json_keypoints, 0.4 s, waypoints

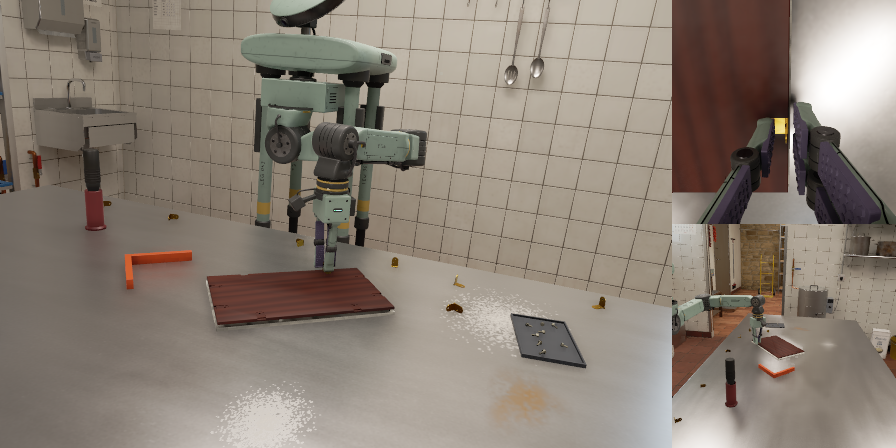R 638 286 36, 0 0 -100, -78 -63 0, 14. Base. Camera 1539 603 403, -91 -31 -29, -34 94 8
{"arm": {"points": [638.5, 285.7, 156.0, 651.5, 296.9, 36.0, 624.7, 275.4, 36.0]}, "base": [0.0, 0.0, 0.000]}

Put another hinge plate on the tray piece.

{"arm": {"points": [635.9, 290.4, 185.0, 650.2, 301.9, 64.9, 621.3, 278.8, 65.0]}, "base": [-0.1, 0.0, 0.000]}
